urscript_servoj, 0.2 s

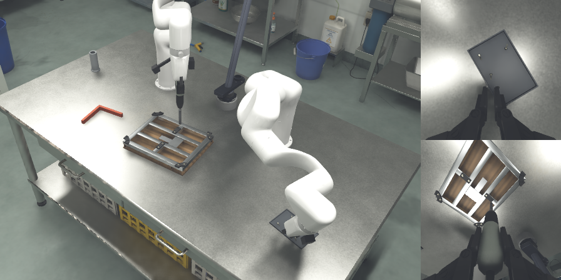R joints 42 -13 8 125 2 67 92, 317 -10 1023, 2 0 -100, -66 -75 -1, 31. L joints 2 74 -77 76 62 105 160, 483 657 820, -27 -33 -91, -77 63 0, 11. Camera 1370 960 1989, -60 -46 -66, -63 78 3
servoj([0.7358, -0.2282, 0.1479, 2.1800, 0.0305, 1.1762, 1.5997]) # right
rq_move(167) # right
servoj([0.0326, 1.2900, -1.3431, 1.3211, 1.0857, 1.8394, 2.7864]) # left
rq_move(223) # left

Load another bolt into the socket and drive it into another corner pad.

servoj([0.7349, -0.2299, 0.1466, 2.1816, 0.0304, 1.1760, 1.5975]) # right
rq_move(255) # right
servoj([0.0361, 1.2891, -1.3441, 1.3274, 1.0849, 1.8380, 2.7838]) # left
